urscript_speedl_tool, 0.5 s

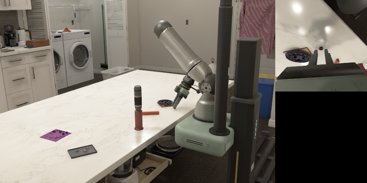R 207 580 1692, -50 86 -5, 9 0 -100, 23. Base. Camera 604, -1 28 96, 100 3 0

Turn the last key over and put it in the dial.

speedl(in_tool([0.005, 0.000, 0.008, 0.00, 0.00, 0.00]), a=5)
rq_move(202)
set_base([0.000, 0.000, 0.000])
